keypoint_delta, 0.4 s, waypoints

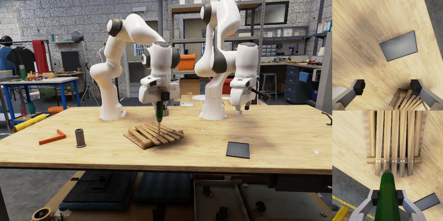R -38 238 943, -8 99 12, 83 0 56, 29. L 338 256 909, 0 100 1, -65 0 -76, 80. Camera 436, -1 26 96, 100 4 0

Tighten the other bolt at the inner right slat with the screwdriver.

R498501504524500514477500482
